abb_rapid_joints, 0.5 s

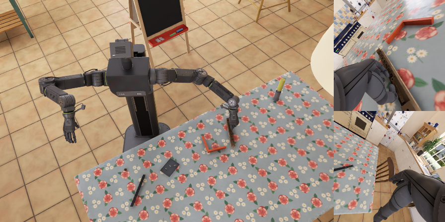R joints 126 63 -99 111 -94 81 -131, 505 -260 1196, 0 0 -100, 100 0 0, 81, tips 13 -10 103, 18 89 104, 3 89 105, -11 90 102, -24 88 86. L joints -46 51 47 67 95 -55 -58, 196 682 781, -11 0 -99, -99 -5 11, 12, tips 14 -22 90, 14 -57 92, 5 -37 62, -8 -34 55, -18 -33 50. Torso joints 732. Base. Camera 1354 347 2513, -60 -6 -80, -1 100 -6
T_ROB_R: MoveAbsJ [125.9,62.6,-99.3,110.8,-94.1,80.6,-131.4], vmax, fine, tool0;
T_ROB_R: g_MoveTo 80.6;
T_ROB_R: Set_thumb [12.5,-10.3,103.3];
T_ROB_R: Set_index [17.8,89.0,104.3];
T_ROB_R: Set_middle [3.3,89.5,105.3];
T_ROB_R: Set_ring [-10.5,89.9,102.2];
T_ROB_R: Set_little [-23.7,87.8,85.8];
T_ROB_L: MoveAbsJ [-46.3,51.0,47.0,66.6,95.2,-55.0,-58.4], vmax, fine, tool0;
T_ROB_L: g_MoveTo 12.1;
T_ROB_L: Set_thumb [14.3,-22.2,90.1];
T_ROB_L: Set_index [14.2,-57.1,91.6];
T_ROB_L: Set_middle [4.8,-36.8,61.8];
T_ROB_L: Set_ring [-8.2,-33.8,55.0];
T_ROB_L: Set_little [-17.6,-32.6,49.6];
Set_torso [731.8];
Set_base [0.0,0.0,0.0];

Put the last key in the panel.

T_ROB_L: MoveAbsJ [-48.4,50.6,49.4,68.2,95.1,-56.0,-57.8], vmax, fine, tool0;
T_ROB_L: g_MoveTo 11.8;
T_ROB_L: Set_thumb [14.3,-21.8,90.5];
T_ROB_L: Set_index [14.2,-56.3,91.8];
T_ROB_L: Set_middle [4.8,-36.8,62.0];
T_ROB_L: Set_ring [-8.3,-33.8,55.2];
T_ROB_L: Set_little [-17.3,-32.6,49.5];
Set_base [0.0,-0.1,0.0];
